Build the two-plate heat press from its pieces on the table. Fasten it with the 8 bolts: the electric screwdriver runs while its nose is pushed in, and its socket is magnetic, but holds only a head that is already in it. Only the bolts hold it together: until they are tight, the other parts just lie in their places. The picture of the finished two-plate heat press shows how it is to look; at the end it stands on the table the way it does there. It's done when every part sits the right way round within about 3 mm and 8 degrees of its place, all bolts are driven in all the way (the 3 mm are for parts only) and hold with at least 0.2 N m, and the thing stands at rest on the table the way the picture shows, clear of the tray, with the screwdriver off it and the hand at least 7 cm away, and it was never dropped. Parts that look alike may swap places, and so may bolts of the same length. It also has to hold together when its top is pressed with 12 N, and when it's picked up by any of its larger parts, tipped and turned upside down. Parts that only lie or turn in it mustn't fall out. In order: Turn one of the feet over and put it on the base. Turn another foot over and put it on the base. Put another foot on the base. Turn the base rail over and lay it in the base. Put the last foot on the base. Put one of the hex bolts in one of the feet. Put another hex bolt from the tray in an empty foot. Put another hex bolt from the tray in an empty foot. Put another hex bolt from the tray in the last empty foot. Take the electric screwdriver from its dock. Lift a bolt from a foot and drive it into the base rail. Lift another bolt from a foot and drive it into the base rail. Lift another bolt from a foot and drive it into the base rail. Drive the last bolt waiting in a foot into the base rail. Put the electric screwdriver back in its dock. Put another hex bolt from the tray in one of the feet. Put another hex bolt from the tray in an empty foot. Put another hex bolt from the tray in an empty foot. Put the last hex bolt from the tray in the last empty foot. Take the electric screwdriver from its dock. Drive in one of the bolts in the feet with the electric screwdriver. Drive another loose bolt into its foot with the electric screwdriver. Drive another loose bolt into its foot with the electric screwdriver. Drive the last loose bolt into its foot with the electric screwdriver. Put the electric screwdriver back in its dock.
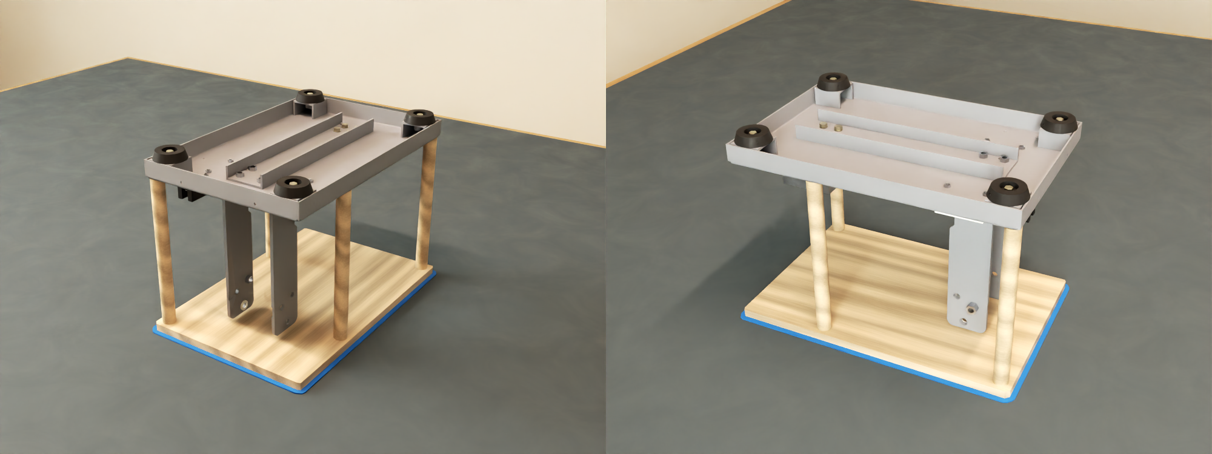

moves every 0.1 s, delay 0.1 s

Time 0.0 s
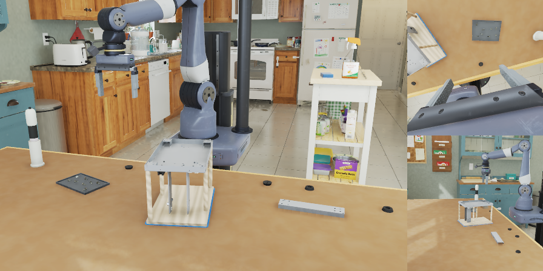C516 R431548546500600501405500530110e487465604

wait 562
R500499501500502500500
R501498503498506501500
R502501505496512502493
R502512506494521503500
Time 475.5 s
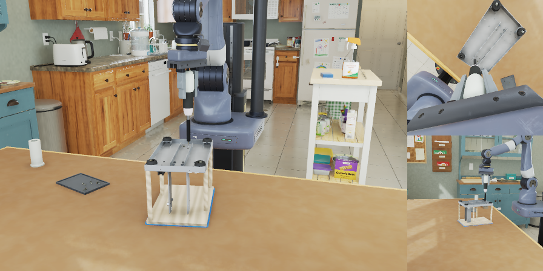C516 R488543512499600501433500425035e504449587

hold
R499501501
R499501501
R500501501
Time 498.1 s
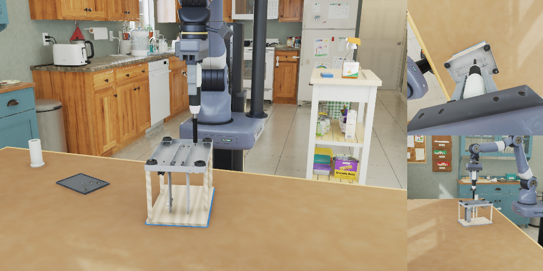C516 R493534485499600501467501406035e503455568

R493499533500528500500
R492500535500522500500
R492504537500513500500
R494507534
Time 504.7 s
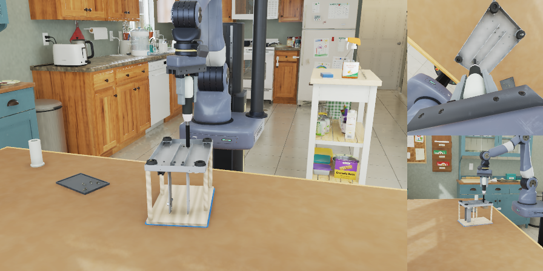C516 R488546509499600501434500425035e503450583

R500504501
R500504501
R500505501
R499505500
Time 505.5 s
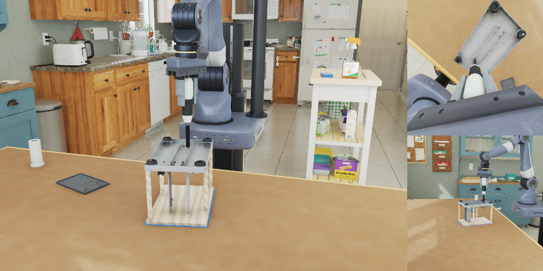C516 R488547509499600501434500425035e503451582

hold
hold
hold
hold
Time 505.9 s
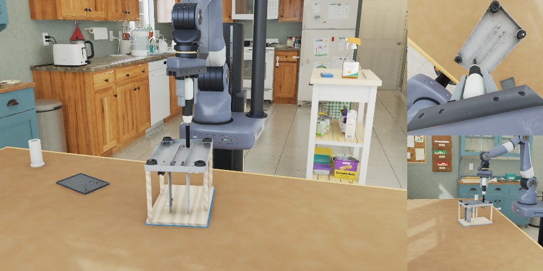C516 R488547509499600501434500425035e503451582

hold
hold
R500505501
hold
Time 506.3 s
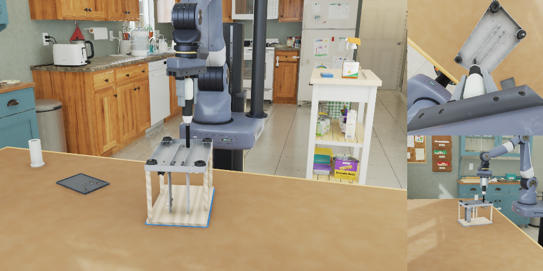C516 R488547509499600501434500425035e503451582

hold
hold
hold
hold
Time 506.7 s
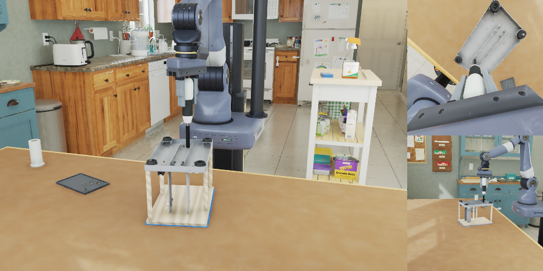C516 R488547509499600501434500425035e503451582

hold
hold
hold
hold
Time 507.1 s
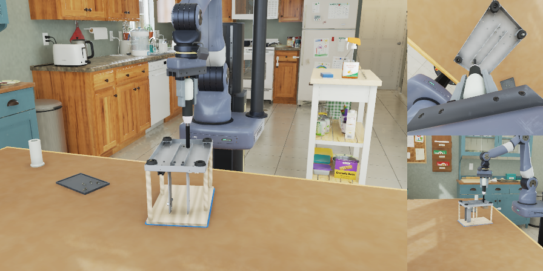C516 R488547509499600501434500425035e503451582

hold
R500505500
hold
hold
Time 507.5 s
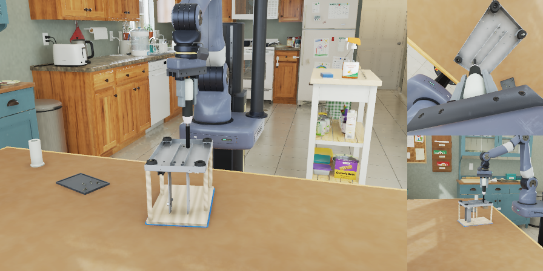C516 R488547508499600501434500425035e503451582

R499505501
hold
hold
R500505500
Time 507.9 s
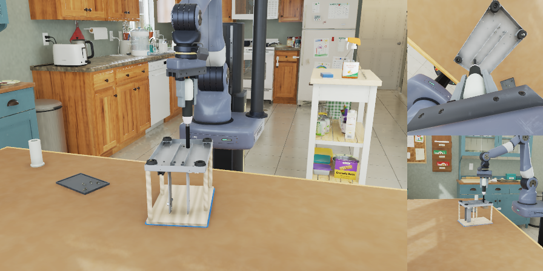C516 R488548509499600501434500425035e503451582

hold
R500505501
hold
hold
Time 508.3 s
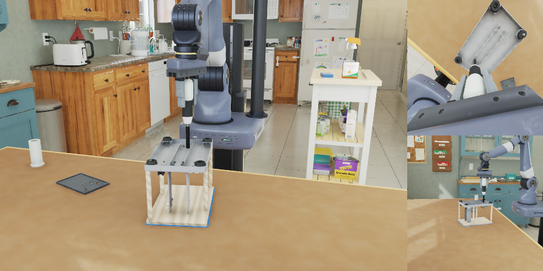C516 R488548509499600501434500425035e503451582

hold
hold
hold
hold
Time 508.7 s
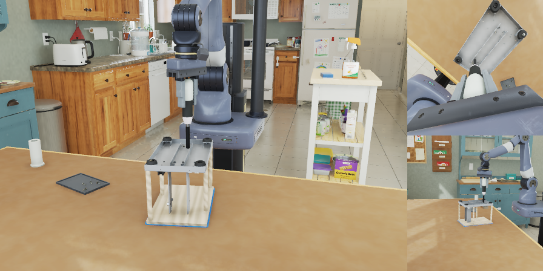C516 R488548509499600501434500425035e503451582

hold
hold
hold
hold
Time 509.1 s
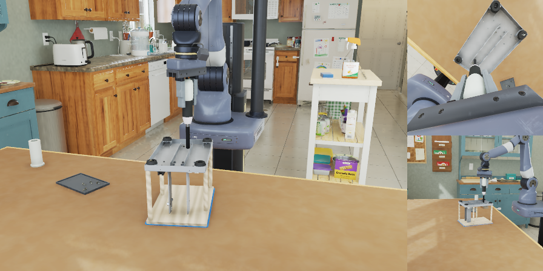C516 R488548509499600501434500425035e503451582

hold
hold
hold
hold
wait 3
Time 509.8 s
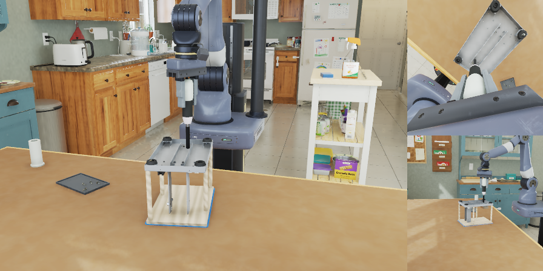C516 R488548509499600501434500425035e503451582

hold
hold
hold
hold
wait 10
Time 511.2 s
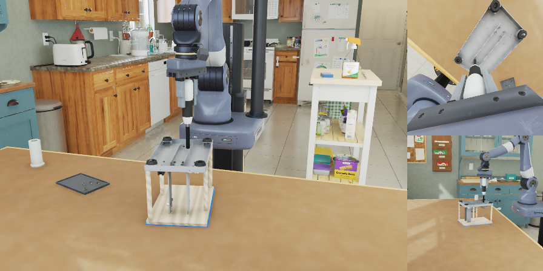C516 R488548509499600501434500425035e503451582

hold
hold
hold
hold
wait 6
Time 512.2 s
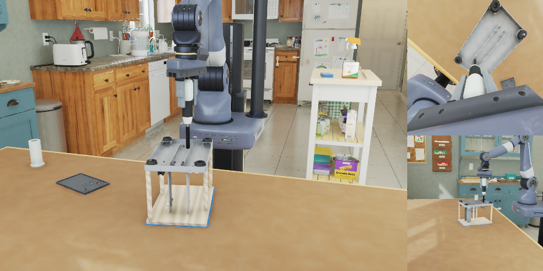C516 R488548509499600501434500425035e503451582

hold
hold
hold
hold
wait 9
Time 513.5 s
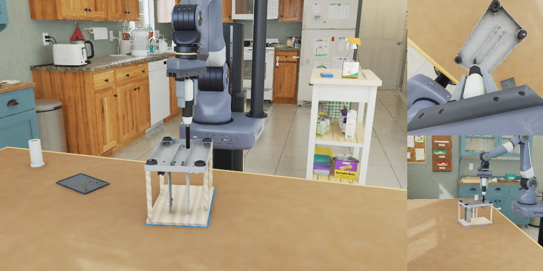C516 R488548509499600501434500425035e503451582

hold
hold
hold
hold
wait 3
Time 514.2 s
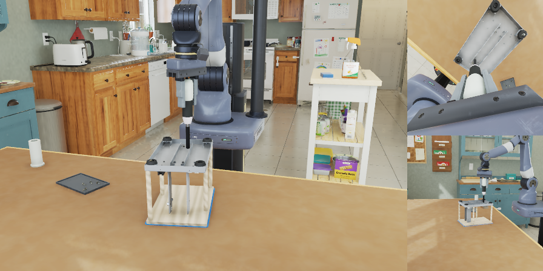C516 R488548509499600501434500425035e503451582

hold
hold
hold
hold
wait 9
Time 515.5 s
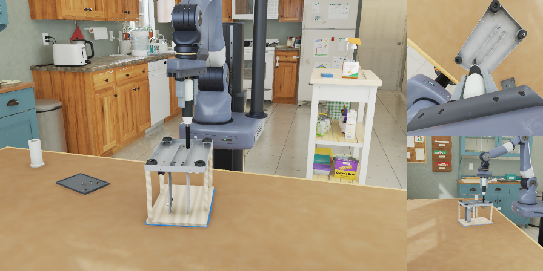C516 R488548509499600501434500425035e503451582

hold
hold
hold
hold
hold
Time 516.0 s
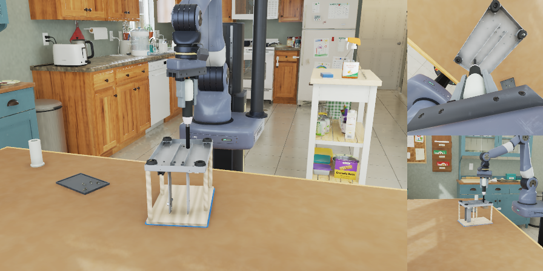C516 R488548509499600501434500425035e503451582

hold
R500503500500501500500
R500494500500503500500
R499482500500505500500
R495472494499513500500
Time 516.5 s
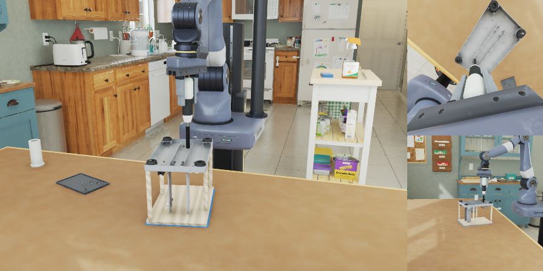C516 R488545508499600501431500428035e503450583

R491466485500523500500
R486474473500529500500
R481486464500532500500
R479494460500533500500
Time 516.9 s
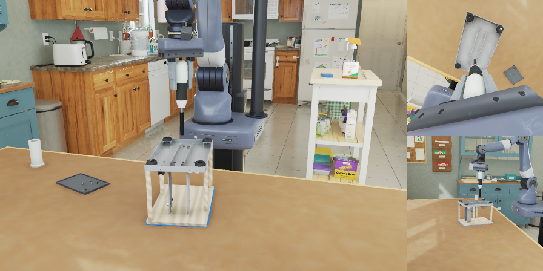C516 R482534498499600502408500461035e501453576

R478497460500534500500
R478499461499533500500
R478499462499531500500
R480499466499527500500
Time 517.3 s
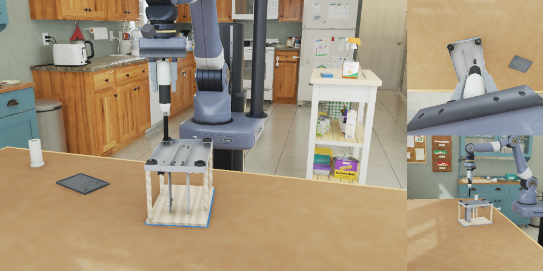C516 R473533480500600502400500510035e495461560

R483499469500523500500
R487500477500516500500
R491501484499511500500
R494500491
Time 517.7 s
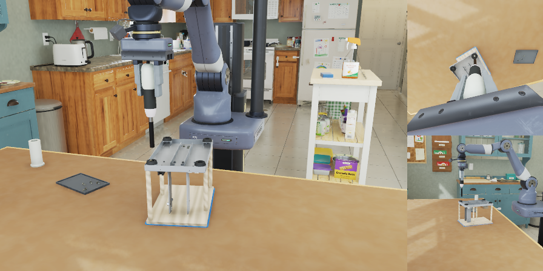C516 R467534469501600502407500536035e490469549

R497499497500501501500
R499498500
R500498500500500500500
hold
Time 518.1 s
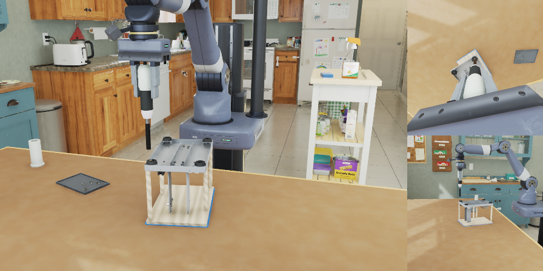C516 R466534467500600502407499537035e490470548

R500499501
hold
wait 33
R502503504497500503500
R506509507494500508500
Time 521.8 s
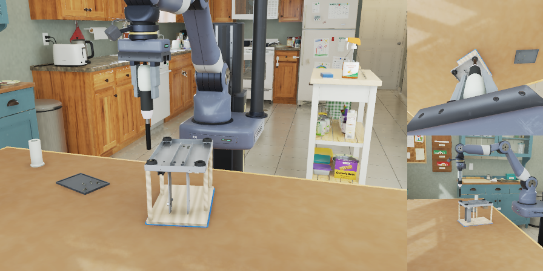C516 R466534467500600501407499537035e491469549

R509512509493500509500
R509513508494500507500
R505510506497500504500
R502505503
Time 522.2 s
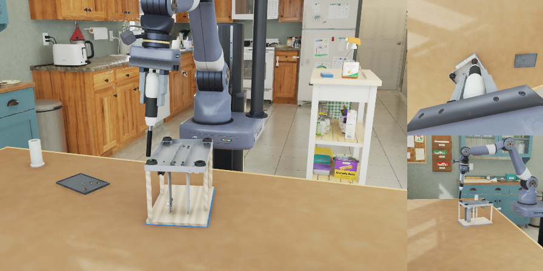C516 R469540470488599492408492538035e495463555

R500502501
hold
R500500502
R501500503
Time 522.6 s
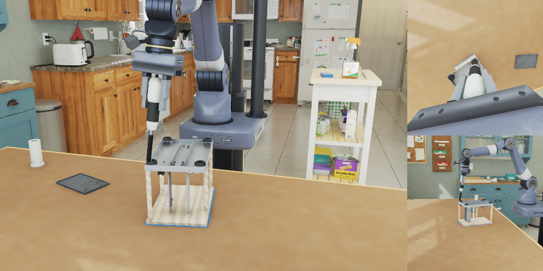C516 R469542470488599492408492538035e495463555

R502500504
R503500504
R503500504
R503501503
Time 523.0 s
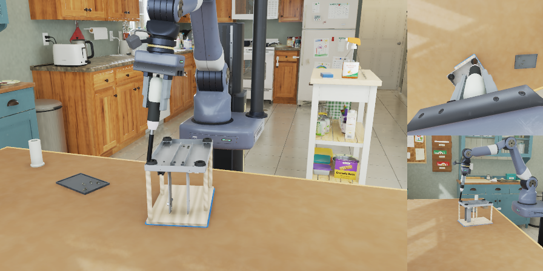C516 R470542471487599492408491538035e496463556

R503501503501494500500
R503502503501485503500
R503502503503472505500
R503501504505459506500
